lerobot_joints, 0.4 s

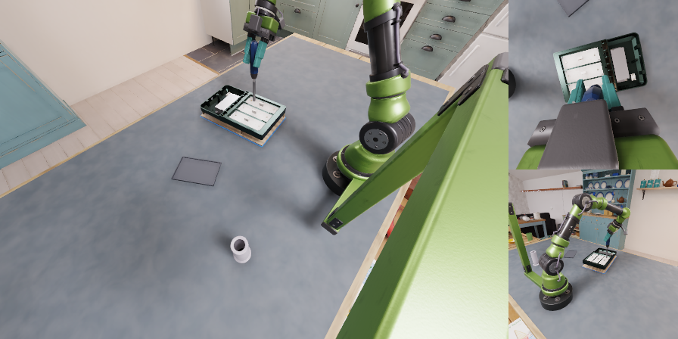R joints 11 31 -7 75 -2 105 -152, 462 -27 218, -4 49 -87, 100 9 1, 33. Camera 27 448 533, 36 -41 -84, -75 -67 0
{"j1.pos": 11.2, "j2.pos": 31.2, "j3.pos": -7.3, "j4.pos": 75.1, "j5.pos": -2.1, "j6.pos": 105.1, "j7.pos": -151.6, "grip.pos": 35}

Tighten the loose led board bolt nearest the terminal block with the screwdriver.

{"j1.pos": 11.0, "j2.pos": 31.5, "j3.pos": -7.4, "j4.pos": 74.8, "j5.pos": -1.9, "j6.pos": 104.4, "j7.pos": -151.2, "grip.pos": 0}
